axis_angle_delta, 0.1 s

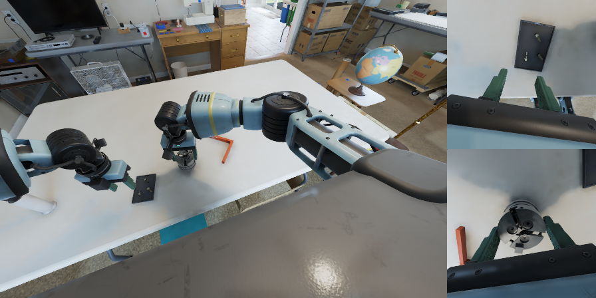R 537 6 76, 0 0 -100, 25 97 0, 75. L 469 221 106, 0 0 -100, -24 -97 0, 50. Base. Head -20 53. Camera 168 -25 578, 56 -21 -80, -34 -94 0

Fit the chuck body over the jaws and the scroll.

right position: -0.1 0.0 -0.4; gripper: 6.5
left position: 0.0 0.0 0.0
base: 0.0 0.0 0.0
